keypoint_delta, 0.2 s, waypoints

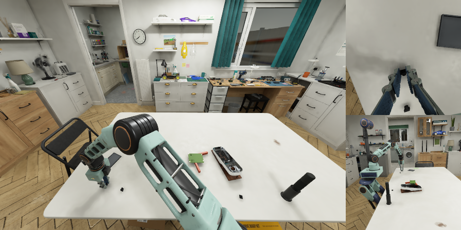R -392 697 345, -11 99 3, 6 -2 100, 16. Base. Head 1 33. Camera 725, 0 54 84, 100 0 0

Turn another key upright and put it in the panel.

R487496486528503531516497517 B500499500 E500500
